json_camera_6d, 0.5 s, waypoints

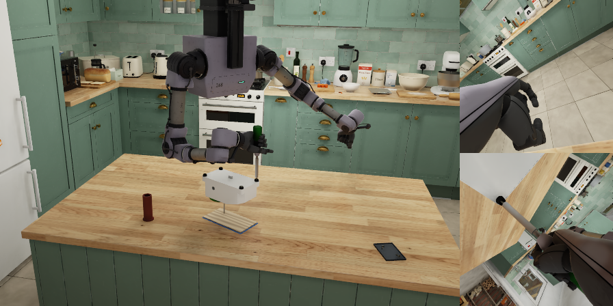R 166 -15 1727, 98 17 -7, 8 -5 100, 0, tips 33 78 94, 26 110 122, 5 37 67, -11 31 65, -25 27 66. L 650 -30 2418, -1 94 33, 7 33 -94, 11, tips 15 -28 109, 22 -64 110, 5 -43 74, -11 -40 66, -27 -38 59. Base. Camera 901, 1 -94 -33
{"right": {"position": [0.166, -0.015, 1.727], "rotation": [-0.161, 0.985, 0.058, 0.078, -0.046, 0.996], "gripper": 0.000, "thumb": [0.033, 0.078, 0.094], "index": [0.026, 0.110, 0.122], "middle": [0.005, 0.037, 0.067], "ring": [-0.011, 0.031, 0.065], "little": [-0.025, 0.027, 0.066]}, "left": {"position": [0.650, -0.030, 2.418], "rotation": [0.997, -0.011, 0.075, 0.074, 0.328, -0.942], "gripper": 0.011, "thumb": [0.015, -0.028, 0.109], "index": [0.022, -0.064, 0.110], "middle": [0.005, -0.043, 0.074], "ring": [-0.011, -0.040, 0.066], "little": [-0.027, -0.038, 0.059]}, "base": [0.000, 0.000, 0.000]}

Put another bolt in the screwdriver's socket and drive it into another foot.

{"right": {"position": [0.166, -0.013, 1.728], "rotation": [-0.165, 0.984, 0.061, 0.078, -0.049, 0.996], "gripper": 0.000, "thumb": [0.033, 0.078, 0.094], "index": [0.026, 0.110, 0.121], "middle": [0.006, 0.044, 0.059], "ring": [-0.011, 0.041, 0.052], "little": [-0.027, 0.037, 0.044]}, "left": {"position": [0.650, -0.030, 2.418], "rotation": [0.997, -0.010, 0.075, 0.074, 0.328, -0.942], "gripper": 0.011, "thumb": [0.015, -0.028, 0.109], "index": [0.022, -0.064, 0.110], "middle": [0.005, -0.043, 0.074], "ring": [-0.011, -0.040, 0.066], "little": [-0.027, -0.038, 0.059]}, "base": [0.000, 0.000, 0.000]}
